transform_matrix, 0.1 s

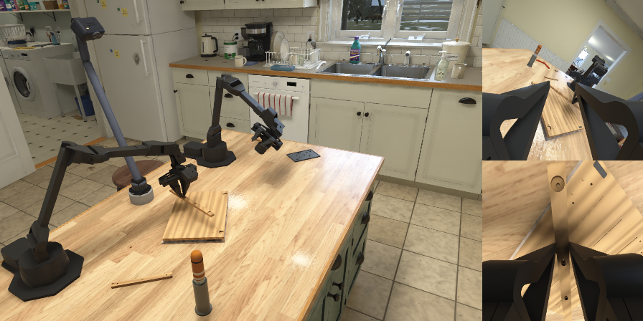R 230 6 84, 3 5 -100, 28 96 5, 14. L 409 291 224, -2 -100 3, -86 4 52, 32. Camera 1051 -849 784, -48 76 -44, 86 51 -5
right matrix: -0.959 0.283 0.031 0.230 0.285 0.957 0.047 0.006 -0.016 0.054 -0.998 0.084; gripper: 0.014
left matrix: 0.518 -0.855 -0.024 0.409 0.013 0.036 -0.999 0.291 0.855 0.517 0.030 0.224; gripper: 0.032

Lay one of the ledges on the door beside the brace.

right matrix: -0.944 0.330 0.021 0.230 0.331 0.944 0.000 0.007 -0.019 0.007 -1.000 0.066; gripper: 0.010
left matrix: 0.546 -0.836 0.048 0.390 -0.054 -0.092 -0.994 0.334 0.836 0.541 -0.095 0.212
